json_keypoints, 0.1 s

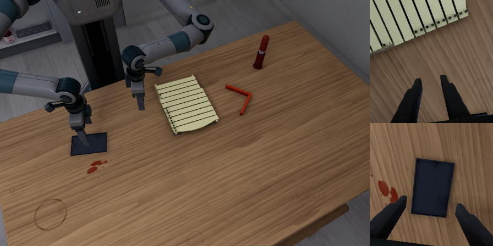R 598 -226 90, 0 1 -100, -94 34 0, 95. L 576 19 116, 0 0 -100, 94 -34 0, 36. Base. Camera 1363 -197 1133, -50 27 -82, 46 89 2
{"right": {"points": [598.0, -226.5, 209.9, 652.5, -245.4, 89.9, 543.9, -206.4, 89.9]}, "left": {"points": [576.2, 18.9, 236.0, 602.6, 9.9, 116.0, 549.7, 28.8, 116.1]}, "base": [0.0, 0.0, 0.000]}

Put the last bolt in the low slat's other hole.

{"right": {"points": [597.4, -232.7, 206.6, 647.5, -255.2, 86.2, 548.7, -203.1, 87.2]}, "left": {"points": [576.1, 19.0, 236.0, 602.5, 10.0, 116.0, 549.6, 28.8, 116.1]}}
